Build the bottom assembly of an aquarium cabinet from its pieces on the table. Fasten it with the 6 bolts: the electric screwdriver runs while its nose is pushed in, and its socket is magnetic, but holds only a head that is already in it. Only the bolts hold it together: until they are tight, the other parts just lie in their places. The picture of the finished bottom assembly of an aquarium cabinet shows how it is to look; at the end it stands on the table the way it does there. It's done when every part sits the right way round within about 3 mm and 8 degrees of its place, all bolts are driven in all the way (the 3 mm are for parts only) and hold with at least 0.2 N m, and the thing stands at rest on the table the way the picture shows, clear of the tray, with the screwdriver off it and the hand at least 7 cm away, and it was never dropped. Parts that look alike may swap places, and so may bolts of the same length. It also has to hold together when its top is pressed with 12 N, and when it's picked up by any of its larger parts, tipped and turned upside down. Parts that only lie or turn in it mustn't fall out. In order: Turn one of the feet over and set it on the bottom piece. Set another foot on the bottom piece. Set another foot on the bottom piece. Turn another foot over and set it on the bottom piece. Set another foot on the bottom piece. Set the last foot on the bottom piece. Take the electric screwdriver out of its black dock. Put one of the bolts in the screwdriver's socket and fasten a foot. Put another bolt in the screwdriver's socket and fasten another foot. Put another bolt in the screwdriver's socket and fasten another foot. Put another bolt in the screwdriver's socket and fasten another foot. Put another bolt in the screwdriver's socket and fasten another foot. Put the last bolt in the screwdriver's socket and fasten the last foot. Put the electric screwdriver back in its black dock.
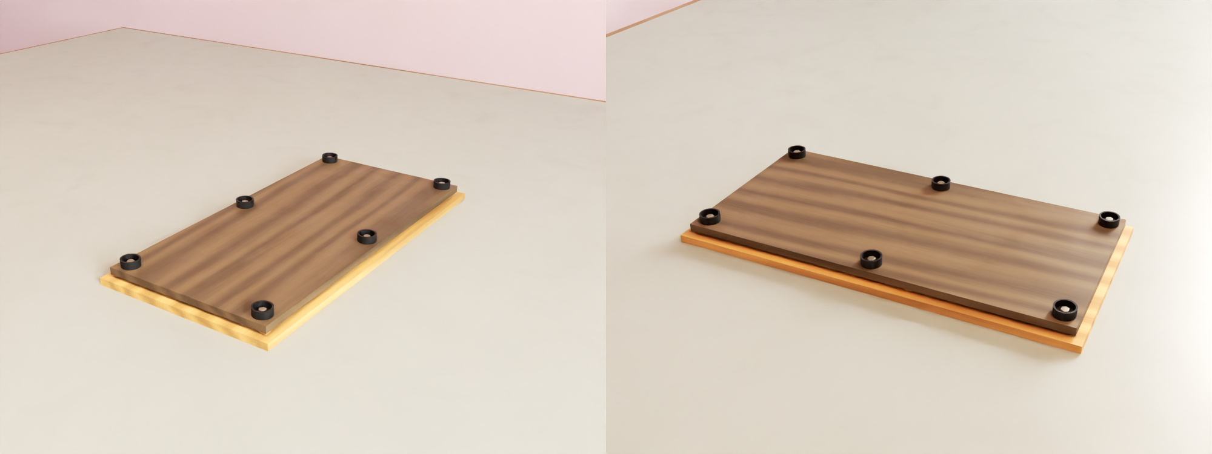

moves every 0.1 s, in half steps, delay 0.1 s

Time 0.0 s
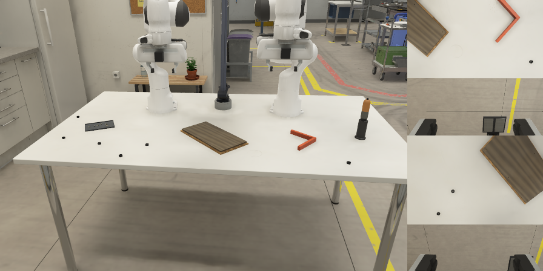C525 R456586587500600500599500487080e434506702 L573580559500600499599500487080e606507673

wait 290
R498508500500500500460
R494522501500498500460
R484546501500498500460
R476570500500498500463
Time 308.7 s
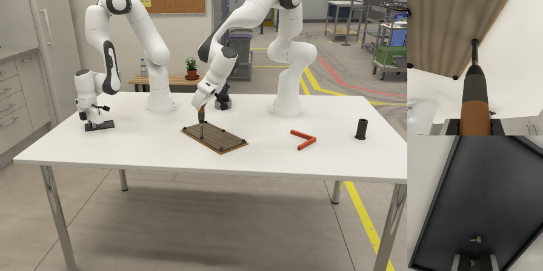C525 R350670644501600500572499430010e387523686 L492630599457588522454500411030e582517654

L504500499
hold
L500500502
hold
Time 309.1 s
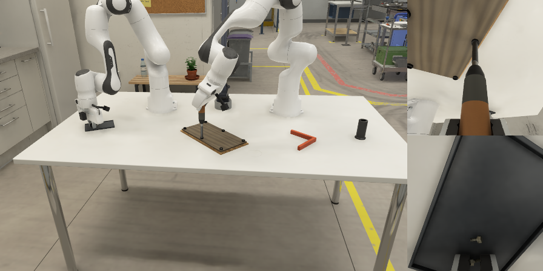C525 R350670644501600500572499430010e387523686 L493630599457587522454500411030e582517654

hold
L500500500
hold
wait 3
R500500500500500500514
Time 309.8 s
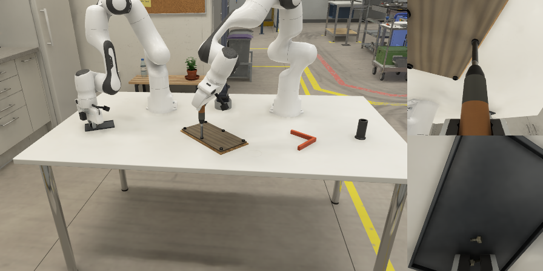C525 R350670644501600500572499430010e387523686 L492630599457588521454499411030e582517654

R500500500500500500506
hold
hold
hold
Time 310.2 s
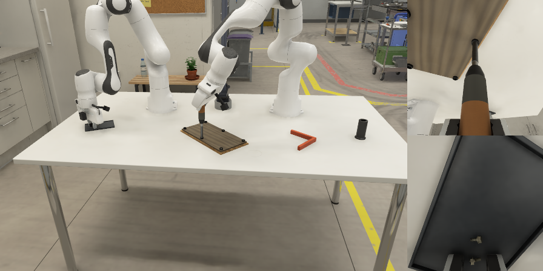C525 R350670644501600500572499430017e387523686 L492630599457588521454499411030e582517654

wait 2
R500492500500504500500
R500478500500508500500
R500470500500518500503
R502470500500528500500
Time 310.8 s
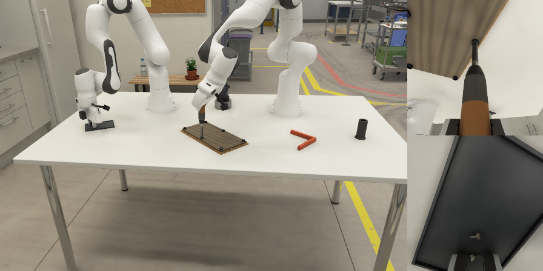C525 R350668644501600500570500428016e388522687 L492630599457588521454499411030e582517654

R502474500500534500495
R500476498500538500500
R502480498500538500500
R502482498500538500500
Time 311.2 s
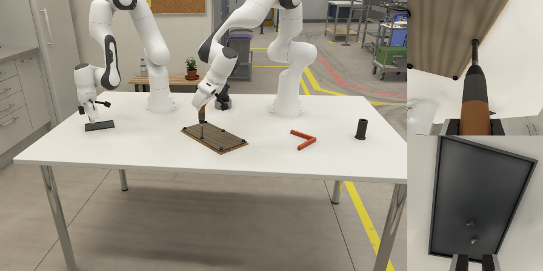C525 R350662644500600500550499413014e394518688 L492630599457588521454499411030e582517654

R502484500502538500500
R500484498502538500500
R499484496500538500500
R502484498500536500500
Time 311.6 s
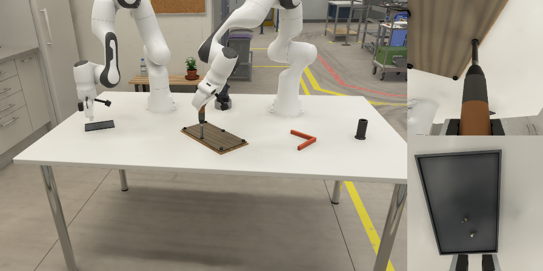C525 R351659644500600500523500403014e398516688 L492630599457588521454499411030e582517654

R502486498500536500500
R500488498500538500500
R502488500500538500500
R502488500500536500500
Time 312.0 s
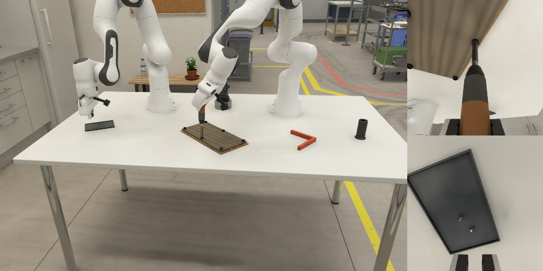C525 R351656643500600500495500400014e401514689 L492630599457588521454499411030e582517654

R502488498500536500500
R502488500500538500500
R502490500500538500500
R502490500500538500500
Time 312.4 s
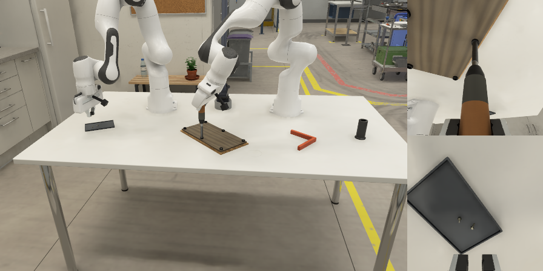C525 R351653643500600499467499406014e405513689 L492630599457588521454499411030e582517654

R502492498500536500500
R502494498500536498500
R502506500497536494500
R502520498492534491500
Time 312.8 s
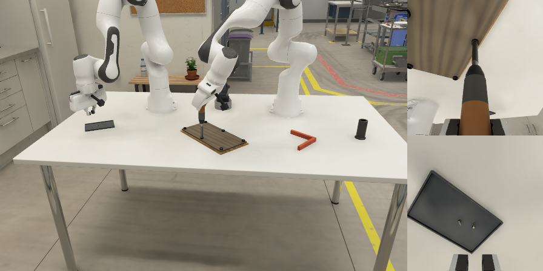C525 R352651643500600499442500419014e407512689 L492630599457588521454499411030e582517654

R502542498487522486500e453520490
R502556498482510481500
R502550500485502483500
R502534498488500490500
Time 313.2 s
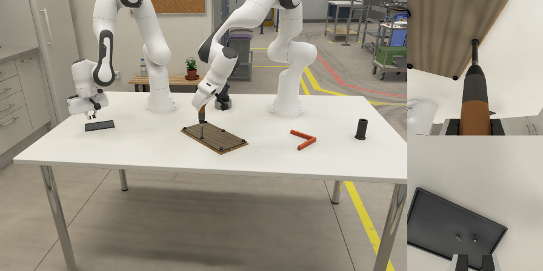C525 R352659643509599490429500430014e398516688 L492630599457588521454499411030e582517654

R500516498493500495500
hold
R500500500
hold
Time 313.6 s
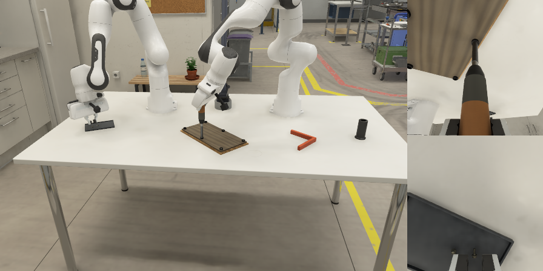C525 R352664642514598485429500430014e392519688 L492630599457588521454499411030e582517654

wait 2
R500500500500500500495
R500506500
R500518500500498500500
R500524500
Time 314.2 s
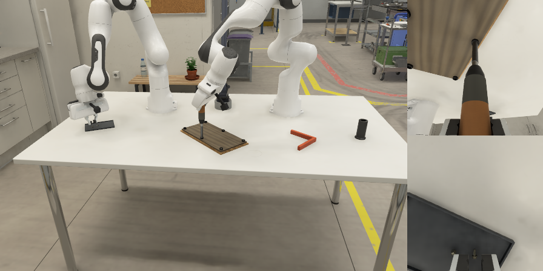C525 R352665642514598485429500430008e392519688 L492630599457588521454499411030e582517654

R500522500
R500514500
R500508500
R500506500
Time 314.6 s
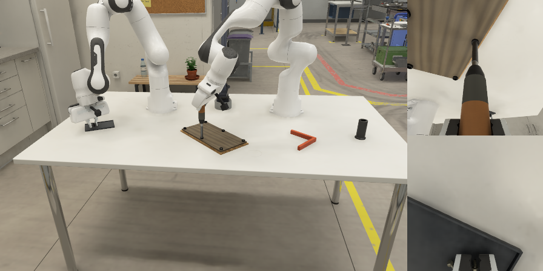C525 R352669642515598485429500429008e388522687 L492630599457588521454499411030e582517654

hold
R500504500
hold
R500502500
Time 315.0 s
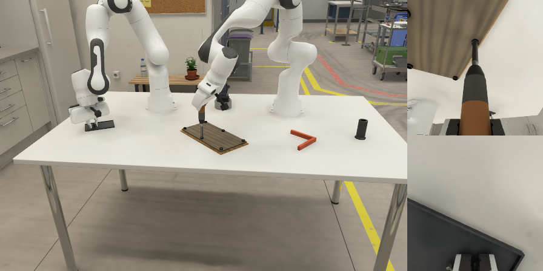C525 R352670642515598485429500429008e387523686 L492630599457588521454499411030e582517654

R500502500
hold
R500502500
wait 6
R500502500500500500503
R500502500500500500503
R500502500500500500503
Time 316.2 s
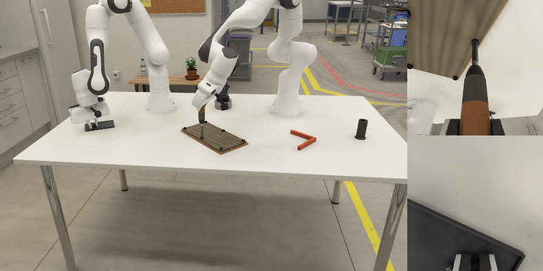C525 R352670642515598485429500429011e387523686 L492630599457588521454499411030e582517654

R500502500500500500496
hold
hold
R500502500500500500495
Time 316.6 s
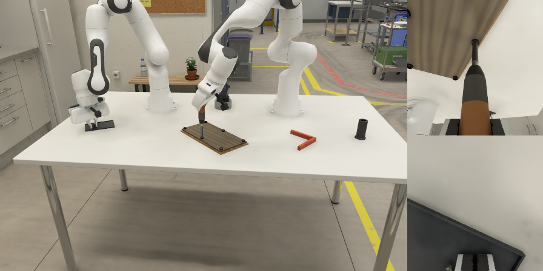C525 R352670642515598485429500430005e387523686 L492630599457588521454499411030e582517654

hold
hold
hold
hold
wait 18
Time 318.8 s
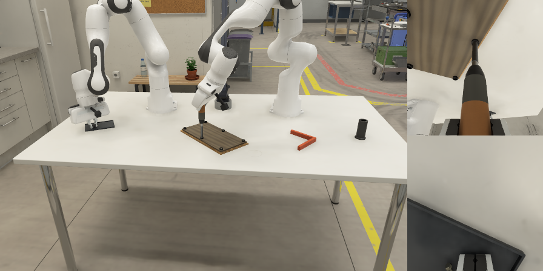C525 R352670642514598485429500430002e387523686 L492630599457588521454499411030e582517654

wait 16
R500490498503500504500
R500472500507500507500 L500504500
R500440498515498514500
R504416497520496521500 L500506500
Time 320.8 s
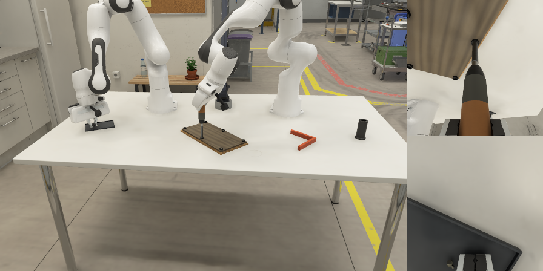C525 R352667642512598487429500430002e390521685 L492630599457588521454499411030e582517654

R519424484518486519500 L502508500
R539454470510474512500
R552482462503464506500 L500508500
R555494457498462502500
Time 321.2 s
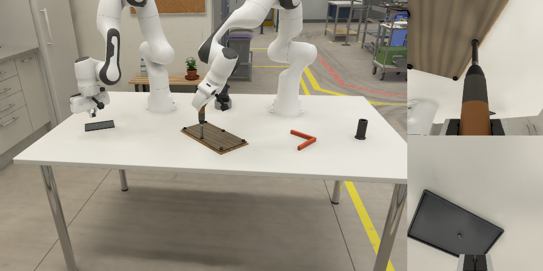C525 R356653639501600499436499423002e407513686 L492630599457588522454500411030e582517654

R555500457498462498500
R557502457500462498500
R557500457498462498500
R557502459498464500500
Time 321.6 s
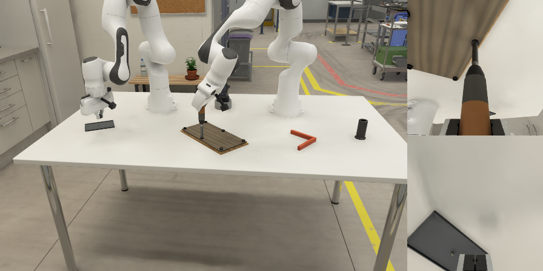C525 R368652630500600498461498408002e411512685 L492631599457588522454500411030e582517654

R558502463496464501500
R560502464498462498500
R559502469498462500500
R562502470498464500500
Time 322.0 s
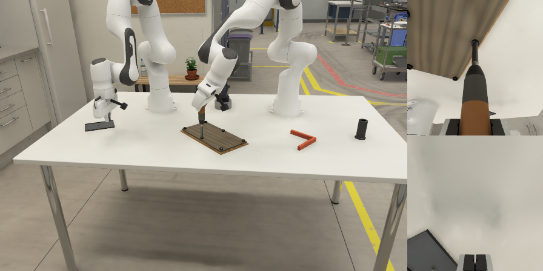C525 R380653622501600496488497401002e414512683 L492631599457588522454500411030e582517654

R564500472496464501500
R562500474496462501500
R565500478498462500500
R565500480498464500500
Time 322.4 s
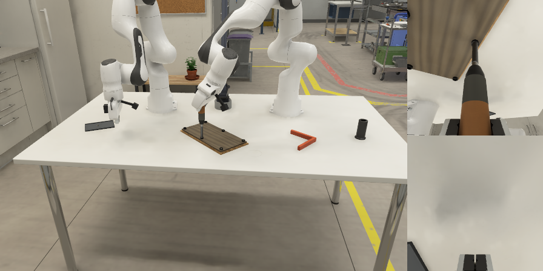C525 R393653616501600495516495401002e417512681 L492631599457588522454500411030e582517654

R568500481496464501500
R566500484496462501500
R566500486498462500500
R565500488498464500500
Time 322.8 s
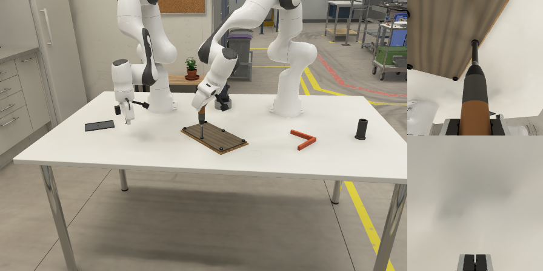C525 R408653612502600493542493410002e420512680 L492631599457588522454500411030e582517654

R568500491496462501500e507500497
R568500493496462503500
R568502495496464503500
R568502495496464501500
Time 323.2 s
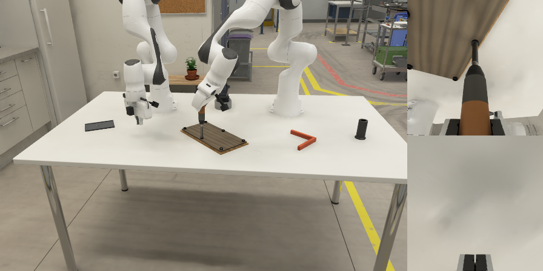C525 R422653610503600492566492425002e422512679 L492631599457588522454500411030e582517654

R567502500496462501500
R568502504496462503500
R568502506496462503500
R567502508498464502500
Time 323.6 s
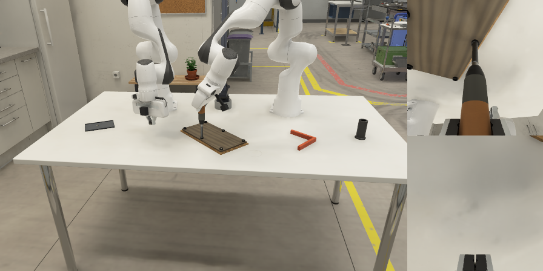C525 R438653610503599490586492449002e427512678 L492631599457588522454500411030e582517654

R565502510498464500500
R566502514496462503500
R564504517496462503500
R564504519496464503500
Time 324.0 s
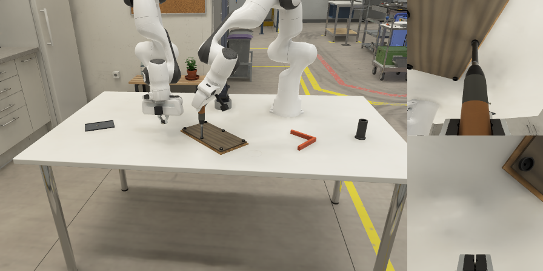C525 R450653612504599489596493472002e429512677 L492631599457588522454500411030e582517654

R563504521496464503500
R563504523496462503500
R563506523496462503500
R564506525496464503500
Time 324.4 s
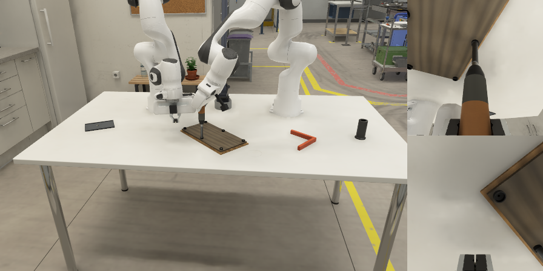C525 R464654616504599488600495499002e433512676 L492631599457588522454500411030e582517654

R562508525496464503500
R559510524496464503500
R553524521496468503500e520518466
R542540519498474502500
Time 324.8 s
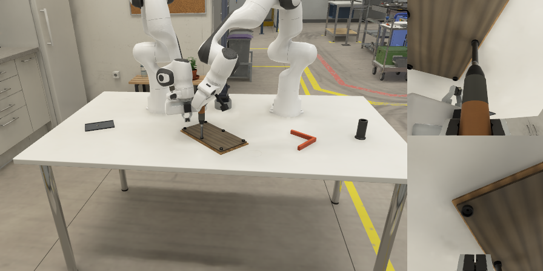C525 R477655621505599486596498526002e438513674 L492631599457588522454500411030e582517654

R523544512500484500500
R509534506
R502518500
hold
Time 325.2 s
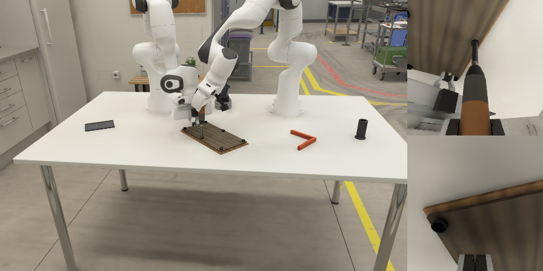C525 R483663624506599486592500538002e443519666 L492631599457588522454500411030e582517654

R498502500
hold
R500500500
hold
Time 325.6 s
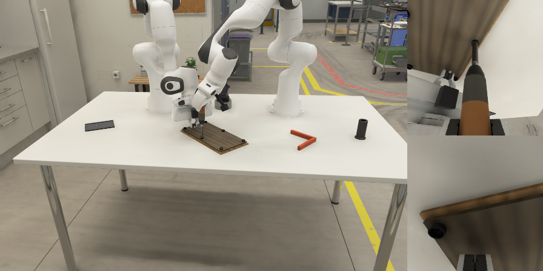C525 R483664624506599486592499538002e444520664 L492631599457588522454500411030e582517654

hold
R500502500
R500508500 L500508502
R500512500 L500510502
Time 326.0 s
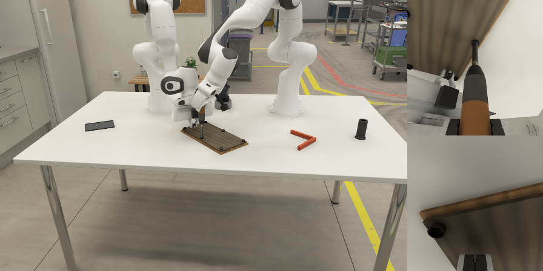C525 R483664624506599486592499538002e444520664 L492631599457588522454500411030e582517654

R500510500 L500512500
R500506500
R500506500
R500504500
